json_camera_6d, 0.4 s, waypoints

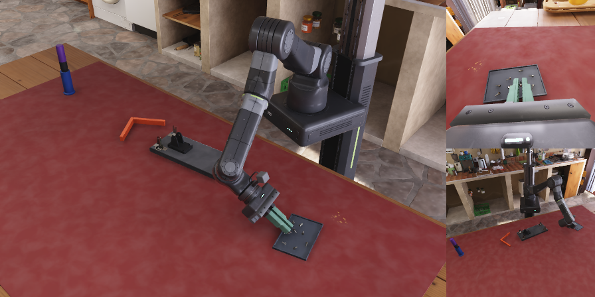R 173 214 1295, 73 68 -4, -51 50 -69, 6. Base. Camera 971, 0 -81 -59
{"arm": {"position": [0.173, 0.214, 1.295], "rotation": [0.453, -0.529, -0.718, -0.513, 0.504, -0.695], "gripper": 0.006}, "base": [0.000, 0.000, 0.000]}

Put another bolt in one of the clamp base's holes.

{"arm": {"position": [0.167, 0.185, 1.286], "rotation": [0.484, -0.530, -0.696, -0.502, 0.484, -0.717], "gripper": 0.000}, "base": [0.000, 0.000, 0.000]}
